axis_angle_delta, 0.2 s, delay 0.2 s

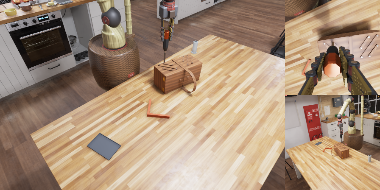R 407 127 1100, -2 -1 -100, 34 94 -1, 31. Base. Camera 1090 -685 1587, -55 49 -67, 68 73 -2

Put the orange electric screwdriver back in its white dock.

position: -1.4 6.1 1.7; rotation: 0.99 0.02 -0.13 0.6; gripper: 0.0
